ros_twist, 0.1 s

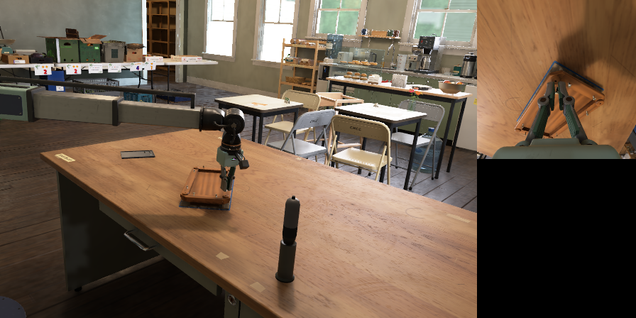R 714 -611 81, 2 10 -99, -98 22 0, 6. Base. Camera -148 -1502 578, 68 66 -31, 71 -70 6

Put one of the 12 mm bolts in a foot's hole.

twist: {linear: {x: 0.000, y: 0.000, z: -0.006}, angular: {x: 0.00, y: 0.00, z: 0.00}}
gripper: {position: 0.000}
cmd_vel: {linear: {x: 0.000, y: 0.000}, angular: {z: 0.00}}
